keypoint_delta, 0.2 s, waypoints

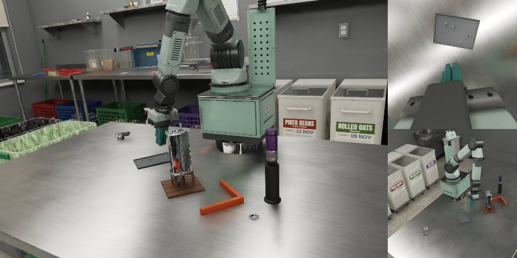R -152 367 1079, -20 96 17, 75 4 66, 6. Camera 480, -3 29 96, 100 9 0

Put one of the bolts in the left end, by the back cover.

R504462490543509466537508455
